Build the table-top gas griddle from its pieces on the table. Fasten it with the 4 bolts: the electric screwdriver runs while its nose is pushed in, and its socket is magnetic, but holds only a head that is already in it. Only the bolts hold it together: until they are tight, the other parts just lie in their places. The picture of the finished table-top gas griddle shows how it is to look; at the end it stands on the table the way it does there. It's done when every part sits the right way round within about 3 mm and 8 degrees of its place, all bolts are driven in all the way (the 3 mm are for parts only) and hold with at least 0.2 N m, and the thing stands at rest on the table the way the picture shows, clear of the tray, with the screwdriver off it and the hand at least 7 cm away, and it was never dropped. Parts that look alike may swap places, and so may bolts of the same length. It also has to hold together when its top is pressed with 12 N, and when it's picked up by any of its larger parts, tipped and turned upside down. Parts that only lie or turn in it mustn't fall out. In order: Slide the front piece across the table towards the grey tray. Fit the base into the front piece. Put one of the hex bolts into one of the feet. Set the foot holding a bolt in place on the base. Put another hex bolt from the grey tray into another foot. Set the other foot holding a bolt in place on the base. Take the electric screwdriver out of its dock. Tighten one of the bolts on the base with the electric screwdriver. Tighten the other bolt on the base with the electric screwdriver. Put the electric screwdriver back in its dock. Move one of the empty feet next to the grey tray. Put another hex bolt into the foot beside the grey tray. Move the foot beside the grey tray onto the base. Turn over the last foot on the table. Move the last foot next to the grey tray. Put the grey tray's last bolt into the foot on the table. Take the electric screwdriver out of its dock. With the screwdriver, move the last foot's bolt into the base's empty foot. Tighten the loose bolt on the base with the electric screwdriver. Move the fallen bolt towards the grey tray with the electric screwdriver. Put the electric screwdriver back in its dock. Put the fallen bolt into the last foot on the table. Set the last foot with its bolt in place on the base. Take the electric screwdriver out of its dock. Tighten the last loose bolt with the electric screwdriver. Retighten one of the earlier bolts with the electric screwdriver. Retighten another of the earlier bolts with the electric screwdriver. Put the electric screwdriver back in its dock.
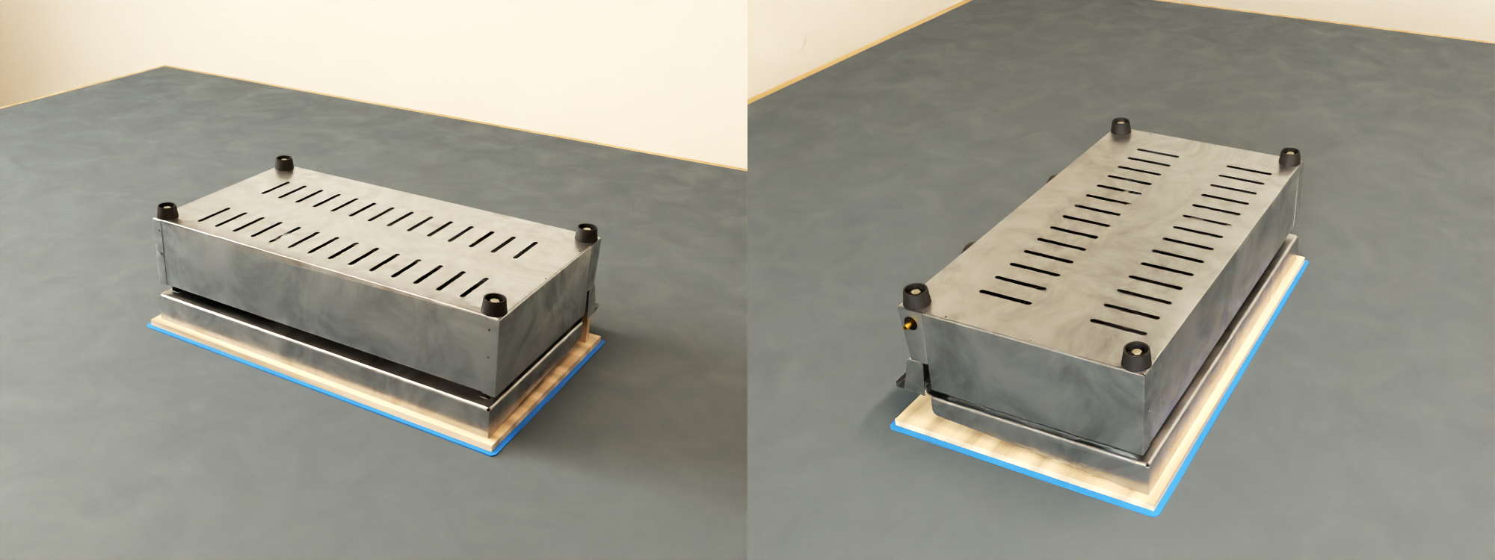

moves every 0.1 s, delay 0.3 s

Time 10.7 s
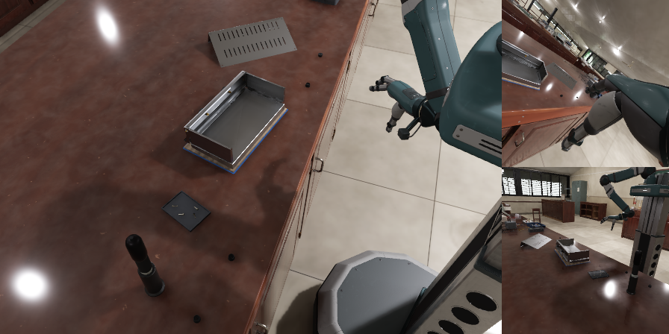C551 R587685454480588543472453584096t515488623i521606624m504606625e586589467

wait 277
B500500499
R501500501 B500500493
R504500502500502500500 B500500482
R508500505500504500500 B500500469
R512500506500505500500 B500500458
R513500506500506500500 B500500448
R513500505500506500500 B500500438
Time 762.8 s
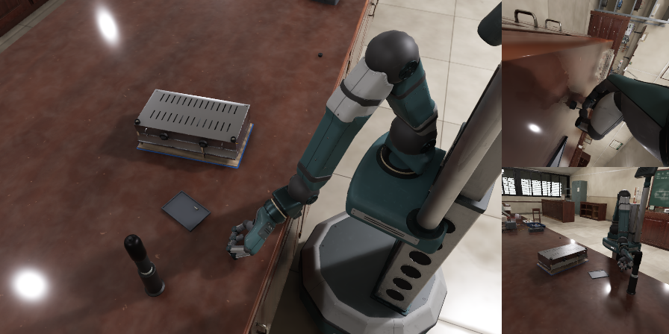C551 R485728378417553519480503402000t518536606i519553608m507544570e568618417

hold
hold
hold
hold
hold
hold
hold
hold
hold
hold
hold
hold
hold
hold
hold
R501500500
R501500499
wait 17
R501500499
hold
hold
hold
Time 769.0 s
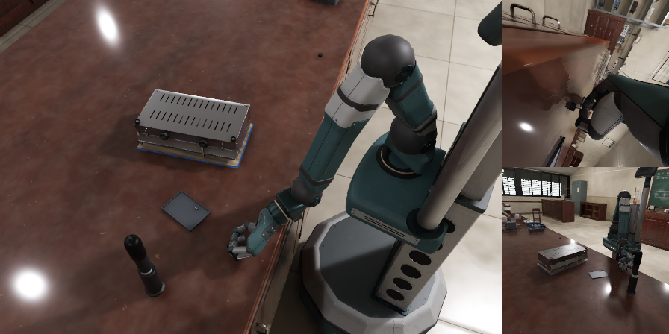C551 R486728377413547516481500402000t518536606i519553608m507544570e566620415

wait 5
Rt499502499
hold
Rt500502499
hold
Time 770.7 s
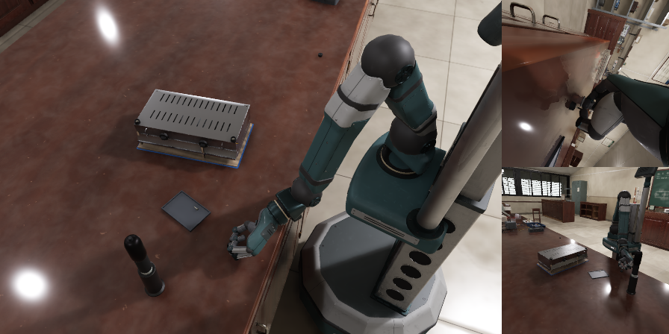C551 R485728377413547517481500402000t517536606i519553608m507544570e567620415

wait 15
R499500500
hold
R500500500
hold
hold
hold
hold
hold
hold
hold
hold
Rt501502499
hold
hold
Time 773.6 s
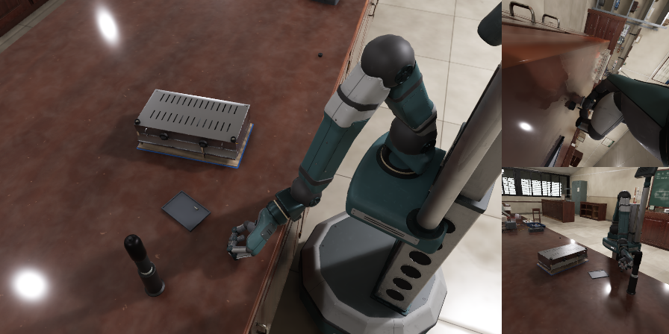C551 R485728377413547517481500402000t517536606i519553608m507544570e567620415

hold
hold
hold
R500500500501499503500
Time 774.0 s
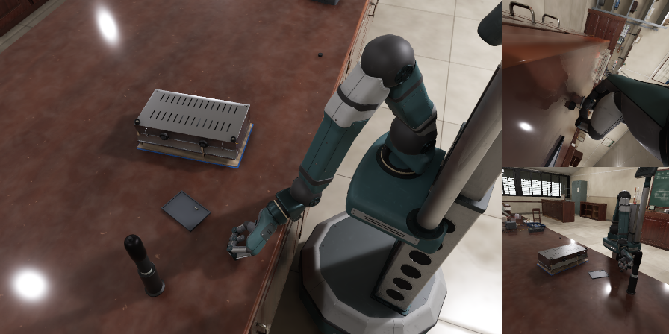C551 R485728377413547517481500402000t518536606i519553608m507544570e567620415

R501501500502498505500
R501501500501499505500
hold
hold
R500500500500500500500
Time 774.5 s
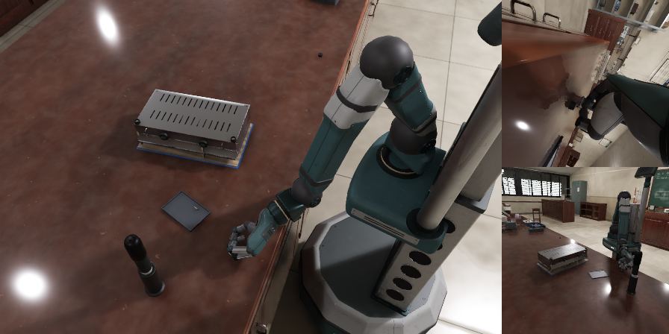C551 R485728377411543516483501401000t518536606i519553608m507544570e565621415

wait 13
R500499501t500502499
hold
R499499501
hold
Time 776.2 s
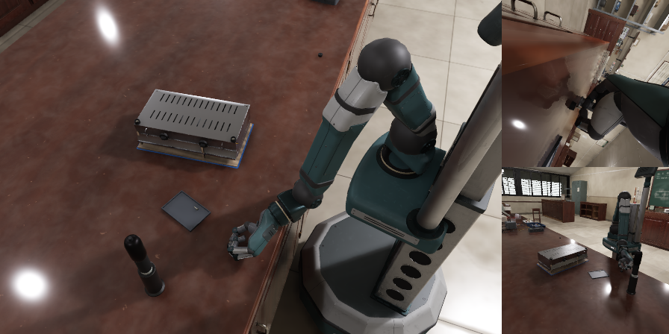C551 R485728377410542516483501401000t518536606i519553608m507544570e565621414

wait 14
R500500501
R500504501
R500508500e500507500
R500508500
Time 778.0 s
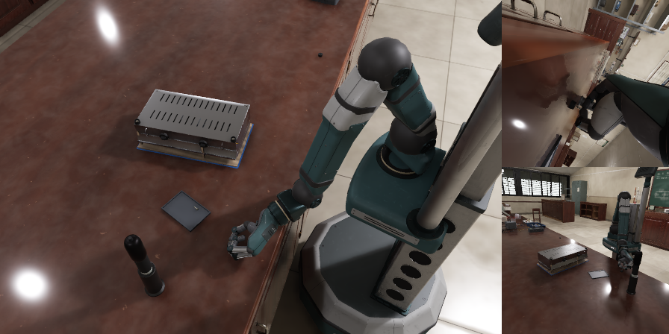C551 R485728378411542516483501402000t518536606i519553608m507544570e565621415

hold
R500499500500500500500
R500500500
hold
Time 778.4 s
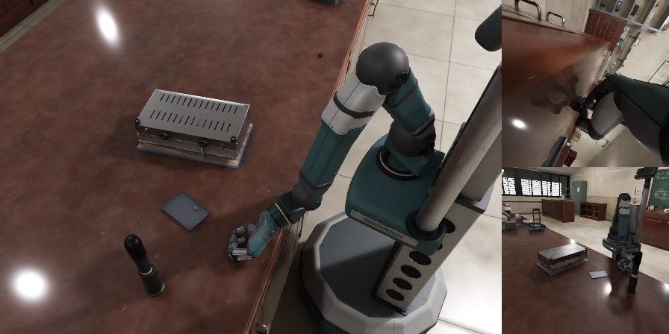C551 R485730378410542516483501402000t518536606i519553608m507544570e565623414

hold
hold
Rt500501500i500499500
Rt500499500i500501500
Rt500497500i500503500
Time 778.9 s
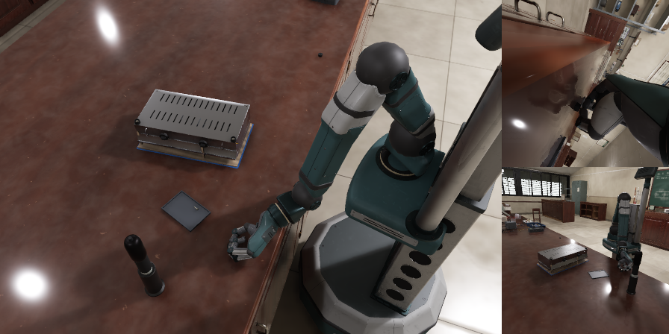C551 R485730378411542516483501402000t518536606i519553608m507544570e565623414

hold
Rt500501500i499504500m500500502
Rt500501500i499504500
R500499500t500498500i499506500m499500502
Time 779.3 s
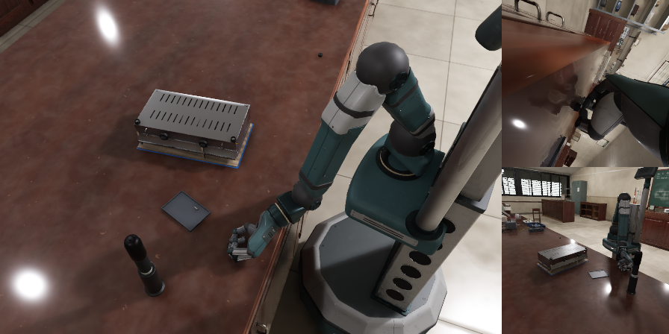C551 R485730378411542516483501402001t518534606i519555608m507544570e565623414

Rm499500502
R500498500
hold
Rm500500501
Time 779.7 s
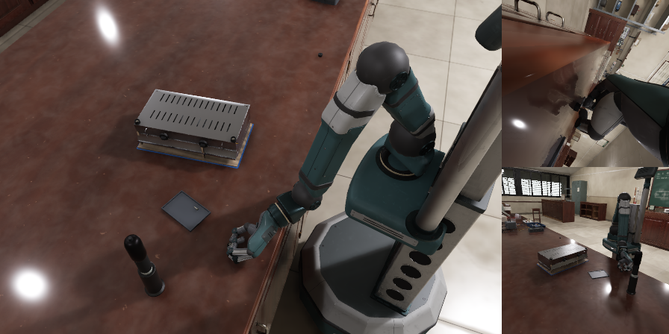C551 R485730378411542516483501402005t518533606i518561608m506544573e565623414

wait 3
R501498500500500499500
R503494500499500498500
R504490500497502495500
R505487499494504491500
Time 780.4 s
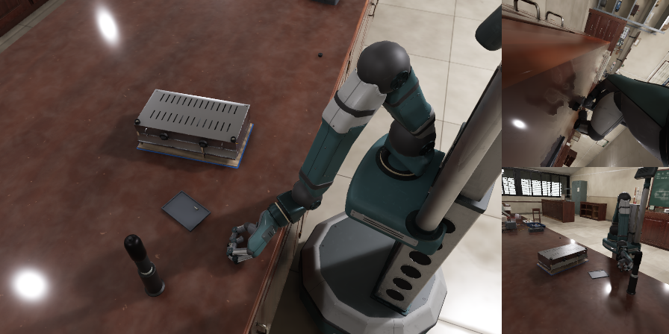C551 R485730377411542516483501402006t518532606i518562608m506544574e565622415

R506486499492505488500
R506485499491506486500
R506485499491507486500
R506485499491508485500
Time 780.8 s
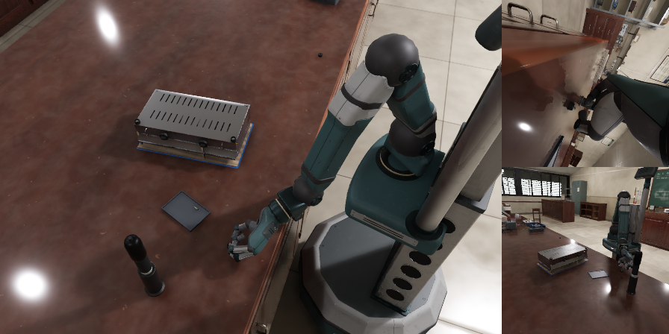C551 R487726377415551516479497402006t518532606i518562608m506544574e572618419

R505487499492507487500
R504489499494506490500
R503493499496504493500
hold
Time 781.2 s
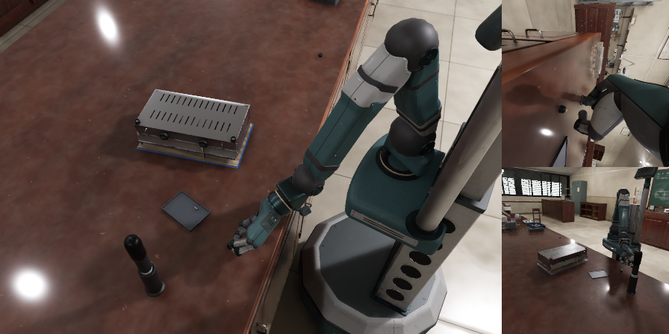C551 R490721377429569517468490406006t518532606i518562608m506544574e581614423

hold
hold
hold
hold
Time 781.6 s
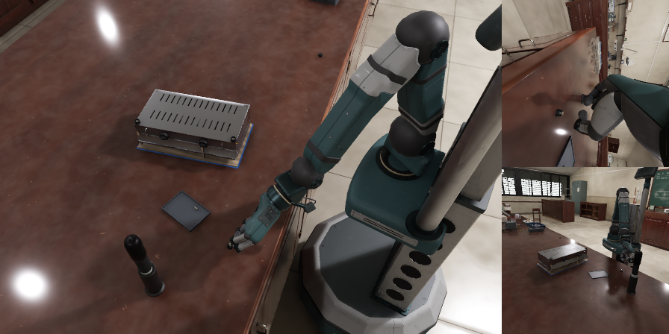C551 R491718376436575516463488408006t518532606i518562608m506544574e583613425

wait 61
Rt500499500i500501500
R499501501498502498500
R498502502496505494500
R496503503494508490500t500499500i500501500
R495504503492511488500
R494505503491512488500t500498500i500501500
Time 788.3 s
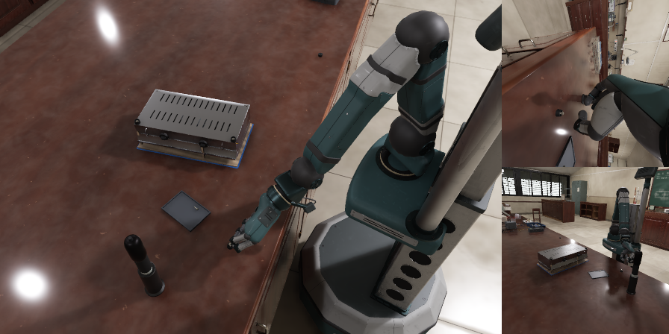C551 R491719377438577516461487409007t518532606i518563608m506544574e582613425

R495506503492512488500
R494506504492513488500i500501499
R494506504492513488500
R494506504492513488500t499499500i499502500
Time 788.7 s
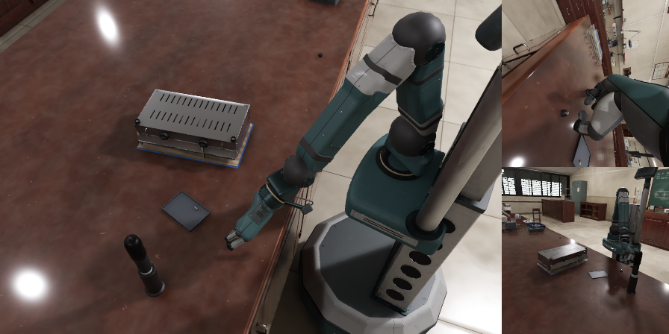C551 R489722378456589515443486419009t518530606i518564608m506544574e580614424

R494505504492514488500
R494505505492514488500t500498500
R494506505493514489500i500501500
R494506505493514489500t500498500i500501500
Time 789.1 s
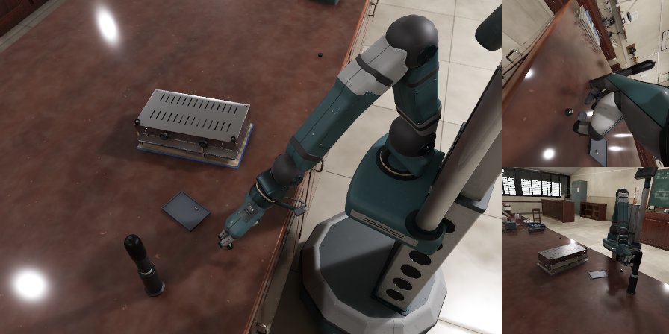C551 R488724379472595512429488431010t517529606i518565608m506544574e577615424

R495507505493514489500i500501500
R495506504494513491500i500501500
R496504503495510493500
R498503502497507495500
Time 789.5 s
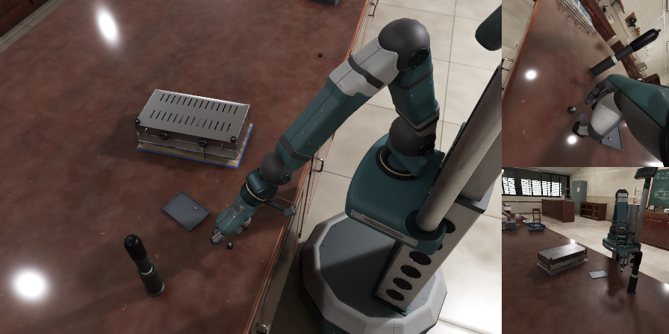C551 R486727381490599505415494448013t517527606i517567608m506544574e573617423

hold
hold
hold
hold
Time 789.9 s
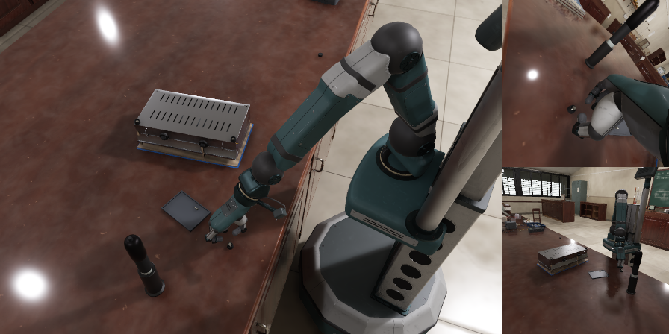C551 R485729381500600500408500461014t517527606i517567608m506544574e571618423

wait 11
R500501499
R502506495500499500500
R503511492500498500500
R503512493500498500500
R501512496
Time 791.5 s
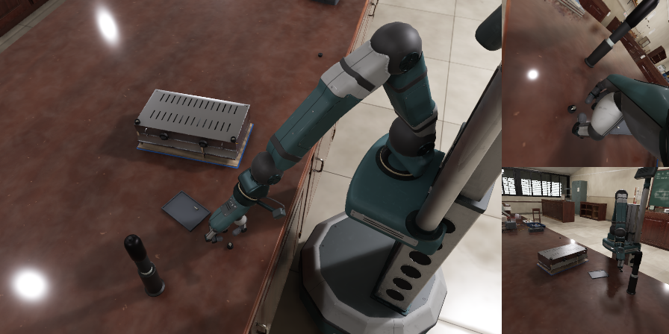C551 R486730381500600500408500460014t517527606i517567608m506544574e570618422

R501511498
R500510500
hold
hold
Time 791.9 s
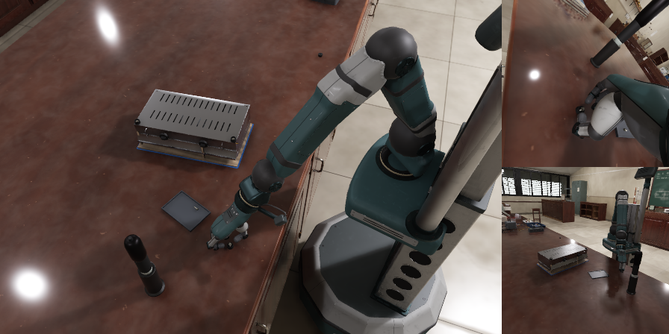C551 R486734379500600500409500458014t517527606i517567608m506544574e568620420

R501501500
hold
hold
Ri499501501
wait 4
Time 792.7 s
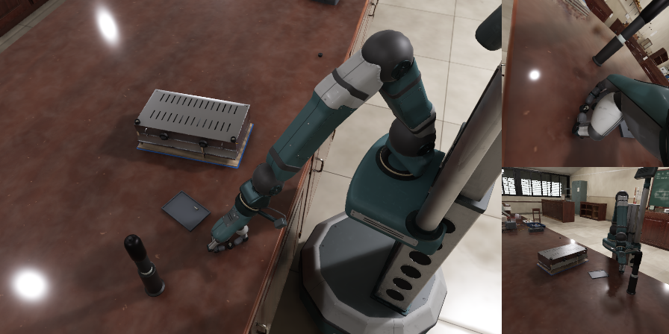C551 R486736378500600500409500458014t517527606i517567607m506544574e567620420

hold
Rt500505500i500496501
hold
Ri500495500
R501501501i500495500
Rt500501500i500495500
R500500501t500501500i500495500
Rt500502500i500495500
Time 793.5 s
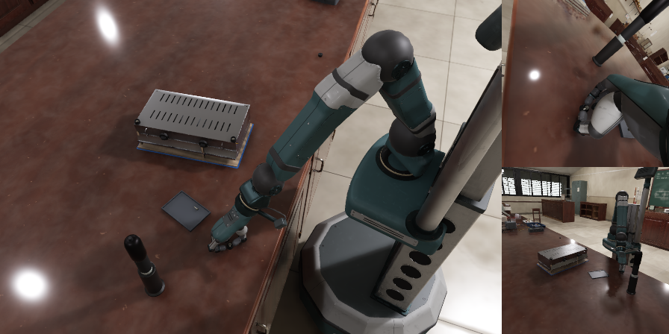C551 R486736378500600500409500458006t517532606i518562607m506544574e567620420

Rt500499500i500499500
Rt500501499i500499499m500500498
Rm500500497
Rt501503499i501498499m500500497
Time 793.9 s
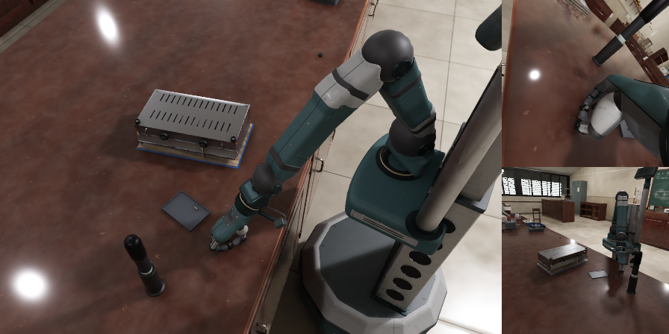C551 R486735379500600500409500458005t517532607i518559608m506544574e567620420

Rm500500497
R500501500m500500497
Rm500500497
hold
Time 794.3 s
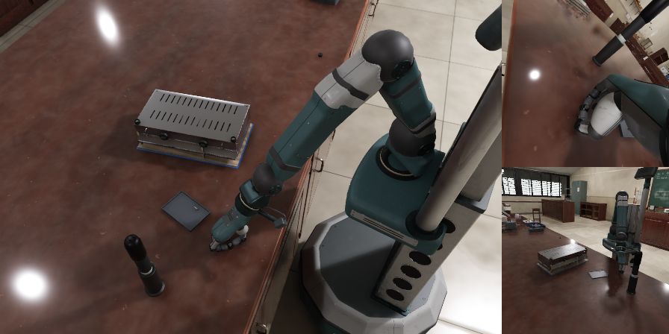C551 R486736379500600500409500458004t518533606i519560607m506544571e567620420

Ri500497499
hold
hold
hold
hold
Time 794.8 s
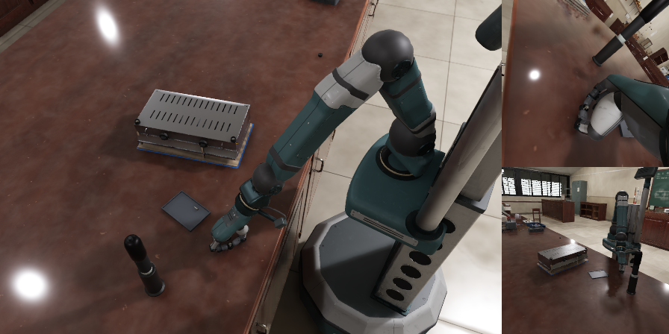C551 R486736379500600500409500458004t518533606i519560607m506544568e567620420

R500499500t500501499
R500497500
R499495500i500498499m500500501
R500494500
